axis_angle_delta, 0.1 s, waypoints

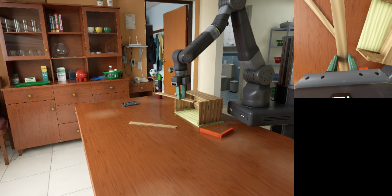R 514 7 957, -4 -3 -100, -85 -53 5, 31. Base. Camera 795 1053 1210, -8 -97 -23, -100 9 -3

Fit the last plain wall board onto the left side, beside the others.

position: -3.1 -4.1 0.0; rotation: -0.52 0.31 -0.80 0.7; gripper: 2.0
base: 0.0 0.1 0.0
